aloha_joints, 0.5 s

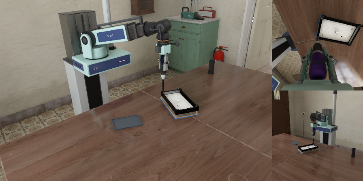R joints -19 101 30 30 0 -101 -61, 532 168 208, 1 0 -100, 99 -17 0, 32. Torso joints 605. Base. Camera 1396 -670 658, -72 53 -44, 61 79 -5
[-0.334, 1.764, 0.030, 0.030, 0.000, -1.760, -1.068, 0.34, 0.605, 0.000, 0.000, 0.000]

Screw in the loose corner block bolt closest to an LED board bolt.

[-0.334, 1.757, 0.031, 0.030, 0.000, -1.756, -1.067, 0.24, 0.605, 0.000, 0.000, 0.000]
